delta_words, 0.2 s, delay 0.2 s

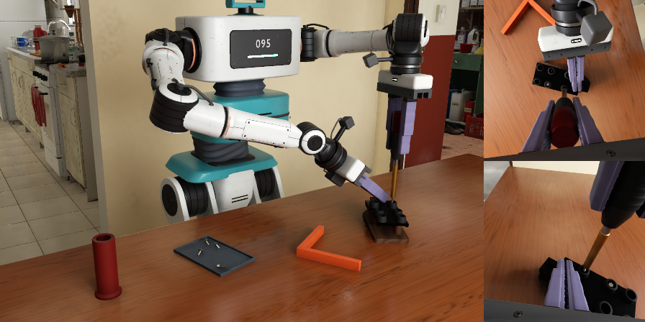R 336 418 1101, 74 62 27, 35 -1 -94, 2. L 353 286 1069, 0 100 0, -34 0 94, 32. Base. Camera 480, 0 29 96, 100 0 0

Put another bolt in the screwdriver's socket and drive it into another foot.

R left 2 down 9 tipleft 1 open 4 L right 1 down 4 near 1 tipaway 0 close 10 B500500500
